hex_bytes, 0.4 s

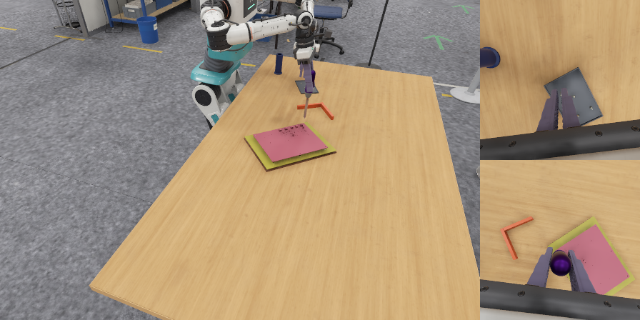R 287 574 1143, 25 97 -8, -34 1 -94, 32. L 345 731 1596, 0 100 -1, 96 0 -27, 8. Base. Camera 783, 0 64 76, 100 0 0

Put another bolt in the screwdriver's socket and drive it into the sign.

7F380283D800800800FF77FF7FF8798028147FBEDF800800800
